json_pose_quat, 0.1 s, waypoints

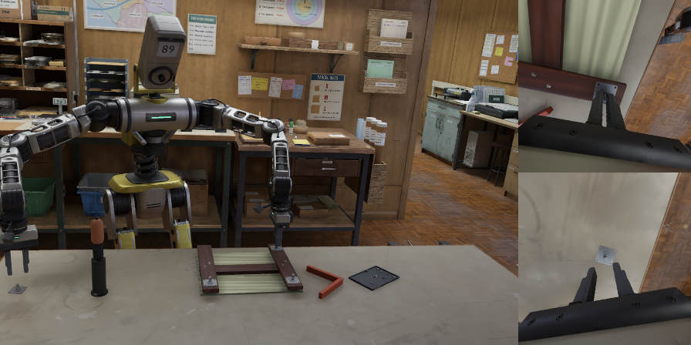R 412 -535 823, 0 0 -100, -3 -100 0, 30. L 536 271 815, 0 1 -100, -93 36 0, 8. Base. Camera 1821 -637 1515, -81 51 -28, 52 85 6
{"right": {"position": [0.412, -0.535, 0.823], "rotation": [0.001, 1.000, -0.016, 0.001], "gripper": 0.030}, "left": {"position": [0.536, 0.271, 0.815], "rotation": [0.001, -0.567, 0.823, 0.003], "gripper": 0.008}, "base": [0.000, 0.000, 0.000]}

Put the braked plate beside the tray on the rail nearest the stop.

{"right": {"position": [0.411, -0.535, 0.823]}, "left": {"position": [0.536, 0.271, 0.814], "rotation": [0.000, -0.562, 0.827, -0.002], "gripper": 0.023}}
